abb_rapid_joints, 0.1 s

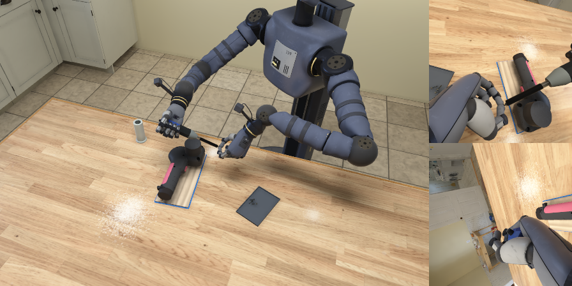R joints 55 12 -49 84 37 -34 156, 695 99 282, 40 86 32, 64 -1 -76, 0, tips 37 64 102, 20 37 70, 6 36 70, -9 34 69, -23 32 67. L joints 65 60 -74 128 44 -66 138, 517 145 146, 26 -72 -64, -69 -61 40, 0, tips 18 -39 107, 19 -51 109, 7 -45 63, -10 -43 56, -22 -42 51. Torso joints 626. Base. Camera 992 856 1016, -38 -60 -70, -84 53 0
T_ROB_R: MoveAbsJ [54.5,11.6,-49.4,83.8,36.7,-34.5,156.3], vmax, fine, tool0;
T_ROB_R: g_MoveTo 0.0;
T_ROB_R: Set_thumb [37.2,64.1,102.3];
T_ROB_R: Set_index [20.1,37.1,70.3];
T_ROB_R: Set_middle [5.6,36.0,70.1];
T_ROB_R: Set_ring [-9.5,33.5,68.7];
T_ROB_R: Set_little [-22.6,31.9,67.5];
T_ROB_L: MoveAbsJ [64.9,59.9,-74.3,127.7,44.4,-65.8,137.6], vmax, fine, tool0;
T_ROB_L: g_MoveTo 0.0;
T_ROB_L: Set_thumb [18.0,-39.2,106.7];
T_ROB_L: Set_index [19.2,-50.7,108.7];
T_ROB_L: Set_middle [6.8,-44.9,63.1];
T_ROB_L: Set_ring [-10.2,-43.3,55.9];
T_ROB_L: Set_little [-22.3,-41.8,50.6];
Set_torso [625.8];
Set_base [0.0,0.0,0.0];

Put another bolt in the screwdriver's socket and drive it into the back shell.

T_ROB_R: MoveAbsJ [54.7,11.6,-49.4,83.9,36.8,-35.1,156.6], vmax, fine, tool0;
T_ROB_R: Set_thumb [34.2,74.3,96.2];
T_ROB_R: Set_index [20.7,42.2,53.3];
T_ROB_R: Set_middle [5.1,44.0,51.1];
T_ROB_R: Set_ring [-9.4,41.8,46.8];
T_ROB_R: Set_little [-21.6,38.1,45.5];
T_ROB_L: MoveAbsJ [64.9,59.3,-74.4,127.9,43.1,-67.0,138.3], vmax, fine, tool0;
T_ROB_L: Set_thumb [20.2,-54.1,97.6];
T_ROB_L: Set_index [22.4,-37.3,98.6];
T_ROB_L: Set_middle [6.8,-44.9,63.0];
T_ROB_L: Set_ring [-10.3,-43.5,55.7];
T_ROB_L: Set_little [-22.0,-41.8,50.5];
Set_base [0.1,0.0,0.0];
